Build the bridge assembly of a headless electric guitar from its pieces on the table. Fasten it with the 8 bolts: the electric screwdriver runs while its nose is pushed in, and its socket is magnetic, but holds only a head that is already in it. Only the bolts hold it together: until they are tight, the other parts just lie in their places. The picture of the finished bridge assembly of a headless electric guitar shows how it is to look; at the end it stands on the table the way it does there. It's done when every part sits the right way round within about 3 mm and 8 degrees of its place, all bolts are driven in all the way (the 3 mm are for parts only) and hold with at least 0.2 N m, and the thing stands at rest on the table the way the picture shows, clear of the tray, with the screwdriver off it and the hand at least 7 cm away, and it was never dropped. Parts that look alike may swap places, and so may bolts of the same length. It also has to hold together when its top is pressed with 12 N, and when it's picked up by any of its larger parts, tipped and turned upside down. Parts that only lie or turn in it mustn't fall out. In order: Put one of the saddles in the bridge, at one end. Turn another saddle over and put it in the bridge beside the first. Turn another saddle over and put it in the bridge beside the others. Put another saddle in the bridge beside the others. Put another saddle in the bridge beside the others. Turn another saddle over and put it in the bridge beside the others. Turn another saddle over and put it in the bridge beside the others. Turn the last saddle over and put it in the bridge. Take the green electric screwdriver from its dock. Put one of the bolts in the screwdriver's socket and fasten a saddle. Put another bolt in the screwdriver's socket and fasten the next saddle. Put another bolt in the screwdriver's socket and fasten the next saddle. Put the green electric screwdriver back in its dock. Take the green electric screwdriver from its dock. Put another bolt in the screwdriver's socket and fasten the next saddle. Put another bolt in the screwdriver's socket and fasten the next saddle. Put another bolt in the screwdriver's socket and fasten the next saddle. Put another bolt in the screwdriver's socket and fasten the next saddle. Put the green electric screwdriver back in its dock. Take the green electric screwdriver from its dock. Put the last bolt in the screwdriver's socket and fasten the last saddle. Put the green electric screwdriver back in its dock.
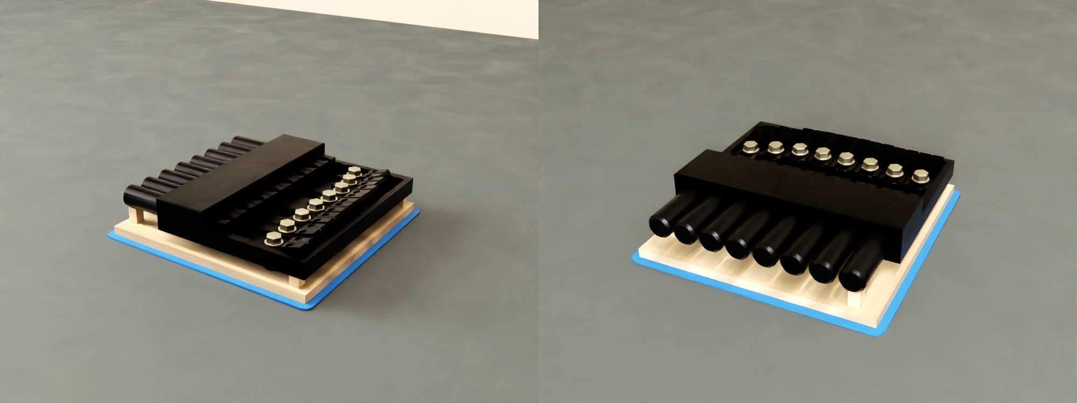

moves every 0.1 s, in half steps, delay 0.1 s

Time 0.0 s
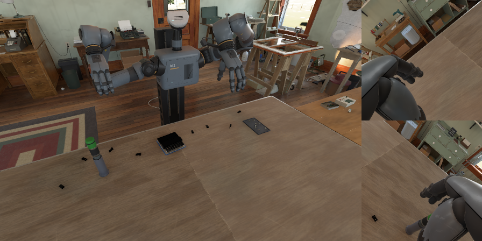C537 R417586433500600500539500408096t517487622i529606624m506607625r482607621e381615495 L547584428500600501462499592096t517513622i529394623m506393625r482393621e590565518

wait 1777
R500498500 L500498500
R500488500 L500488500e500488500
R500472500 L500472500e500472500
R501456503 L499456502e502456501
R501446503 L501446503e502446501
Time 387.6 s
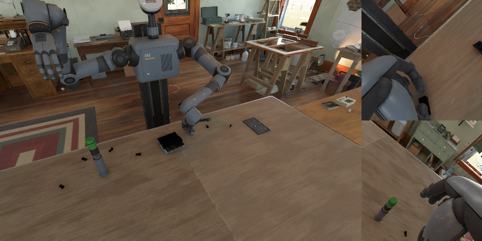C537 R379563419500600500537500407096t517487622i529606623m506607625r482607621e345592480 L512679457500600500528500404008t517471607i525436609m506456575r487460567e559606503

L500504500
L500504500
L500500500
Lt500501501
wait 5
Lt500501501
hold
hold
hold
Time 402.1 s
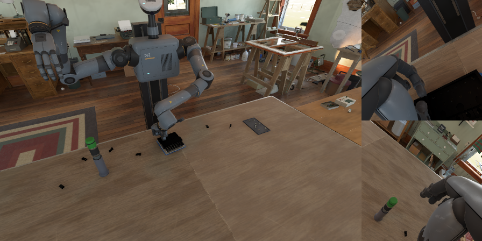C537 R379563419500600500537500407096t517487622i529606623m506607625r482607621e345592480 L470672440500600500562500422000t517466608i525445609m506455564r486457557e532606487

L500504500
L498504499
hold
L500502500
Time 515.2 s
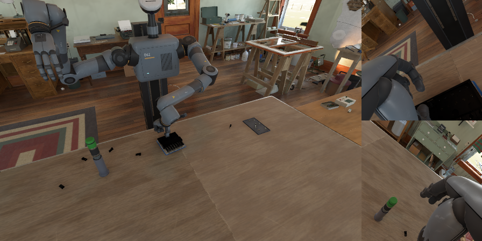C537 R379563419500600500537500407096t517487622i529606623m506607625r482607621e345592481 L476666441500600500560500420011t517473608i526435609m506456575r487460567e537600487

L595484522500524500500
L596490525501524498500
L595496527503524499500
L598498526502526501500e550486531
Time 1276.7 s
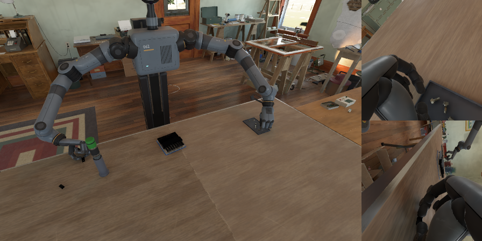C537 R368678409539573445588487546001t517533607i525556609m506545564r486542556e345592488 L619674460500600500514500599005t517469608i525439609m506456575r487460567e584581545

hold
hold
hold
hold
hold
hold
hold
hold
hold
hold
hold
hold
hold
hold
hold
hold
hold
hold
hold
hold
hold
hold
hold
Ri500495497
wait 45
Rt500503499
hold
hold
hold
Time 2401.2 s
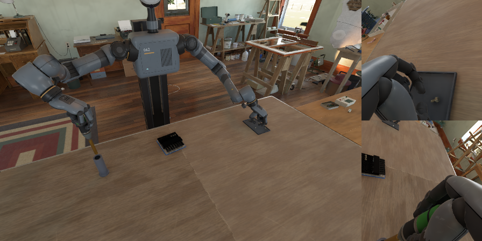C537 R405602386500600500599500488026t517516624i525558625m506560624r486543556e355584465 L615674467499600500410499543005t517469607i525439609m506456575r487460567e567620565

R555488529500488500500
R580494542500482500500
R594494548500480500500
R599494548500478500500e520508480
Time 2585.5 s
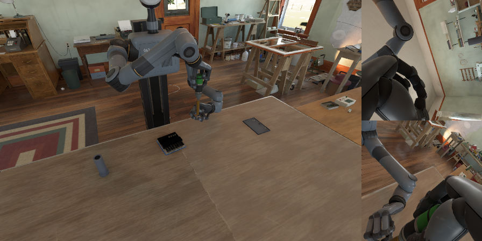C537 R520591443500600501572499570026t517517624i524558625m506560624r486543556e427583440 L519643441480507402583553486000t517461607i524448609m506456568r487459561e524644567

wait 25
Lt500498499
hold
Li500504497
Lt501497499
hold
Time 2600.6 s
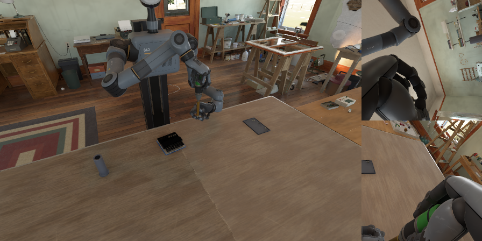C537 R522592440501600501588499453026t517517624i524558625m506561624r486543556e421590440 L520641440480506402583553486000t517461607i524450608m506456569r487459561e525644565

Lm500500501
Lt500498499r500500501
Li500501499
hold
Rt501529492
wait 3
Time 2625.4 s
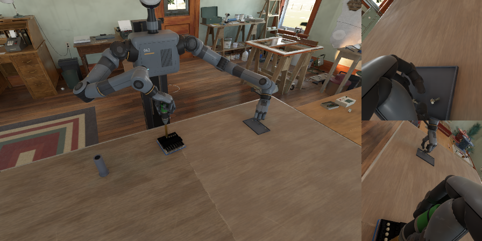C537 R479629442500600502599499514026t517517624i524558625m506560624r486543556e373608459 L620674483500600500542500591005t517469607i525439609m506456575r487459566e573612564

R501498503
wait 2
R500498500
hold
R500500500
hold
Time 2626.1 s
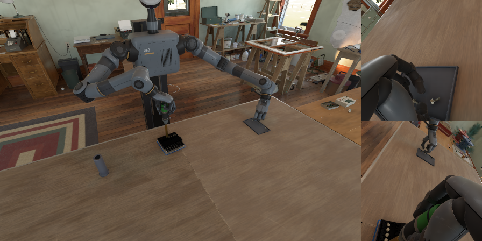C537 R479629443500600502599499514026t517517624i524558625m506560624r486543556e373608459 L620674483500600500542500591005t517469607i525439609m506456575r487459566e573612564

R499500502
R501500503
R502502501
R500502500
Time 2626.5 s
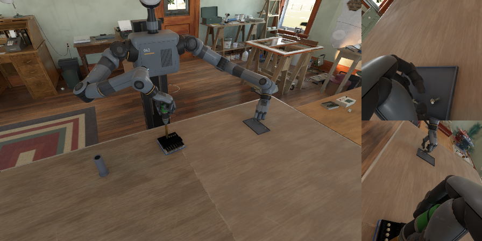C537 R479629443500600502599499514026t517517624i524558625m506560624r486543556e373608459 L620674483500600500542500591005t517469607i525439609m506456575r487459566e573612564

hold
R499500502
R499502502
hold
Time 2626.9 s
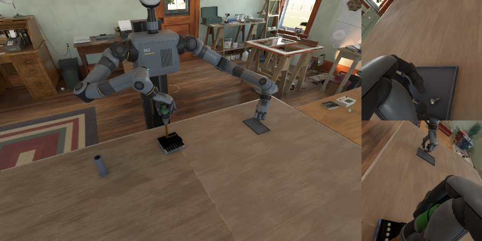C537 R479630443500600501599499514026t517517624i524558625m506560624r486543556e373609460 L620674483500600500542500591005t517469607i525439609m506456575r487459566e573612564

R502502501
R502502501
hold
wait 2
R498500499
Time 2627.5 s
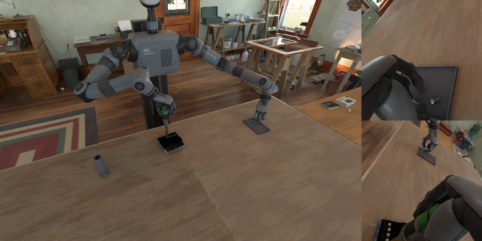C537 R479631443500600501599499514026t517517624i524558625m506560624r486543556e373609460 L620674483500600500542500591005t517469607i525439609m506456575r487459566e573612564

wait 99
R500502500
R500504500
R498506499
R498508499
R498508499
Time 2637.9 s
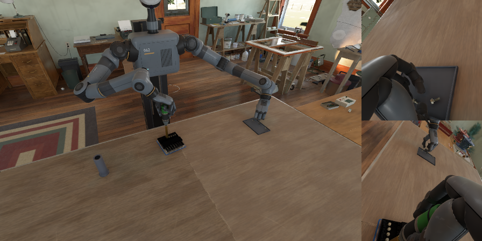C537 R479631443501600501599499514026t517517624i524558625m506560624r486543556e373609460 L620674483500600500542500591005t517469607i525439609m506456575r487459566e573612564

R500508500
R500508500
hold
R498508499
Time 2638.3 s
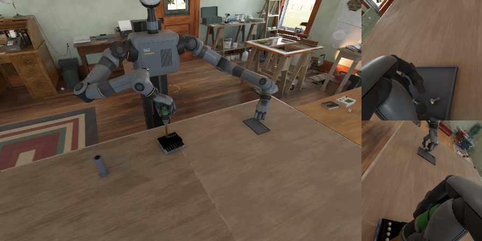C537 R479632443501600501599499514026t517517624i524558625m506560624r486543556e373609460 L620674483500600500542500591005t517469607i525439609m506456575r487459566e573612564

hold
hold
hold
R500508500
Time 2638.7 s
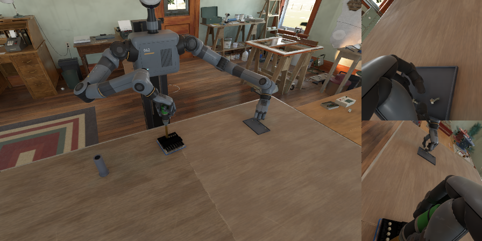C537 R479632443501600501599499514026t517517624i524558625m506560624r486543556e373609460 L620674483500600500542500591005t517469607i525439609m506456575r487459566e573612564

hold
hold
R498508499
hold
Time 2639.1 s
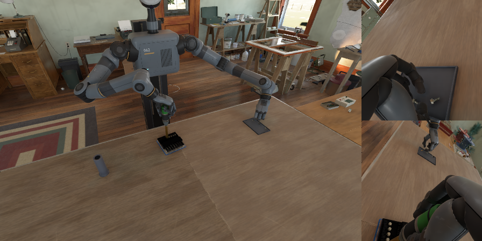C537 R479632443500600501599499515026t517517624i524558625m506560624r486543556e373609460 L620674483500600500542500591005t517469607i525439609m506456575r487459566e573612564

hold
R500508500
hold
R498508499
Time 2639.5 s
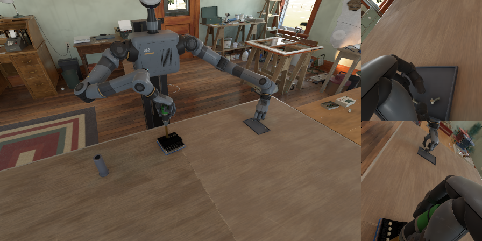C537 R479632443500600501599499515026t517517624i524558625m506560624r486543556e373609460 L620674483500600500542500591005t517469607i525439609m506456575r487459566e573612564

R498508499
hold
R500510500
hold
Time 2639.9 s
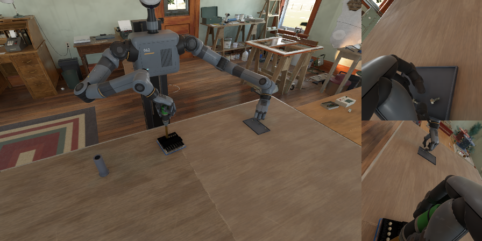C537 R479633443500600501599499515026t517517624i524558625m506560624r486543556e373609460 L620674483500600500542500591005t517469607i525439609m506456575r487459566e573612564

hold
hold
R499508497
R499510497
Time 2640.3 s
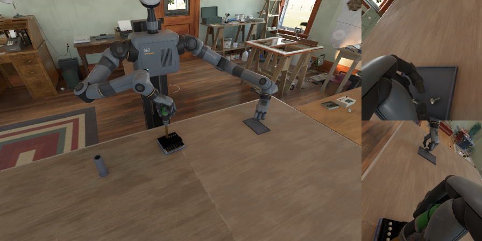C537 R479633443500600501599499515026t517517624i524558625m506560624r486543556e373610460 L620674483500600500542500591005t517469607i525439609m506456575r487459566e573612564

hold
hold
Rm500484492
R498508499t505531493i500491497
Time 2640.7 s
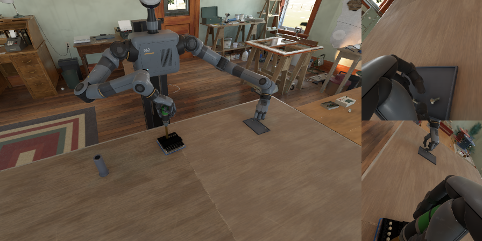C537 R479633443500600501599500515026t512516623i524556624m506561624r486543556e373610460 L620674483500600500542500591005t517469607i525439609m506456575r487459566e573612564

Rt509532493i500493498
Ri500491497
Rt505530492i500490496
Rt503530492
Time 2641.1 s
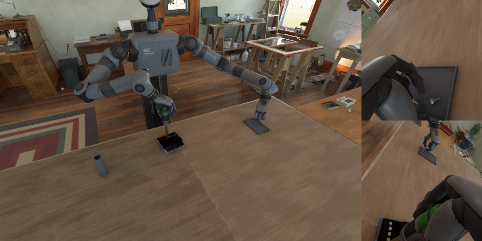C537 R479633443500600501599499515026t517517624i524558625m506560624r486543556e373610460 L620674483500600500542500591005t517469607i525439609m506456575r487459566e573612564

hold
hold
hold
hold
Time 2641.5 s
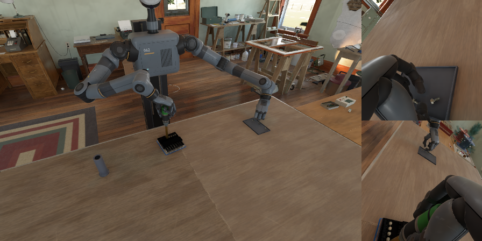C537 R479633443501600501599499515026t517517624i524558625m506561624r486543556e373610461 L620674483500600500542500591005t517469607i525439609m506456575r487459566e573612564

hold
hold
hold
hold
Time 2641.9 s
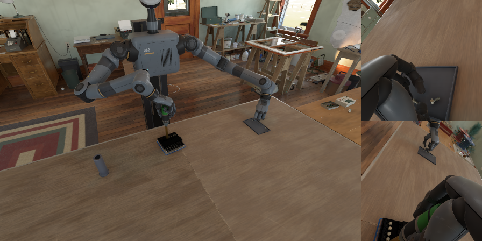C537 R479633443501600501599499515026t517517624i524558625m506561624r486543556e373610461 L620674483500600500542500591005t517469607i525439609m506456575r487459566e573612564

hold
hold
hold
hold
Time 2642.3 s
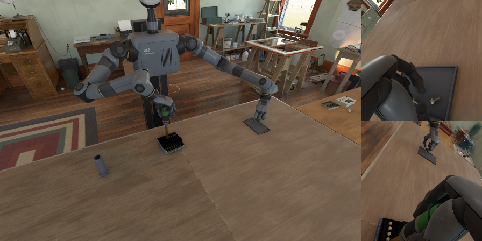C537 R479633443501600501599499515026t517517624i524558625m506561624r486543556e373610461 L620674483500600500542500591005t517469607i525439609m506456575r487459566e573612564

R498506499
R498502499
R498496499
R500494500
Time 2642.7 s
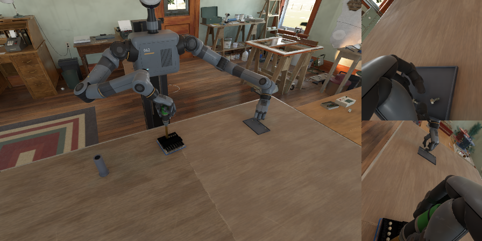C537 R479633443500600501599499515026t517517624i524558625m506561624r486543556e373610461 L620674483500600500542500591005t517469607i525439609m506456575r487459566e573612564

R500490500
R499480502
R499466502
R499458502
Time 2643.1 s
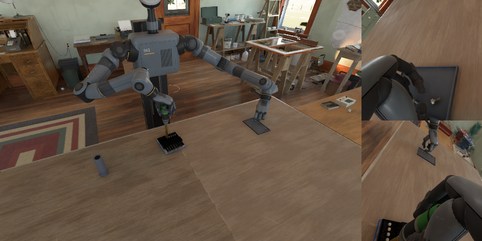C537 R479630443500600502599499514026t517517624i524558625m506561624r486543556e373609460 L620674483500600500542500591005t517469607i525439609m506456575r487459566e573612564

R507458499500498500500 L499500502
R525462498500490500500
R545458498500482500500
R564448500502474501500
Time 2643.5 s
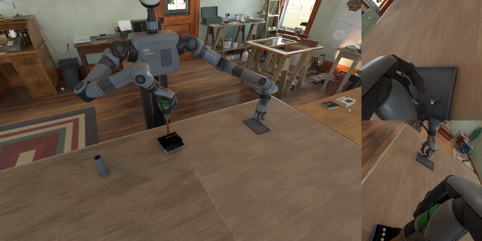C537 R482622443501600502598499519026t517517624i524558625m506561624r486543556e376606456 L620674483500600500542500591005t517469607i525439609m506456575r487459566e573612564

R574436500500468500500
R576432501500466500500
R574434500500466500500
R572436501500468500500
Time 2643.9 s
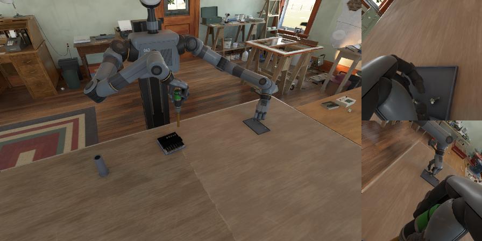C537 R498609443499600502591500541026t517517624i524558625m506561624r486543556e395601445 L620674483500600500542500591005t517469607i525439609m506456575r487459566e573612565

R572436501501468498500
R574438500501468498500t501529493
R570444500498470499500
R555454498498476499500
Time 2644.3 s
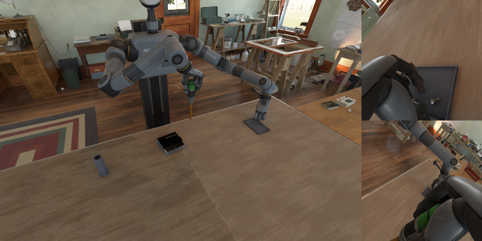C537 R513596442499600503578499562026t517517624i524558625m506561624r486543556e417590440 L620674483500600500542500591005t517469607i525439609m506456575r487459566e573612565

R536466498498484499500
R515482500
R502494501501500498500
hold
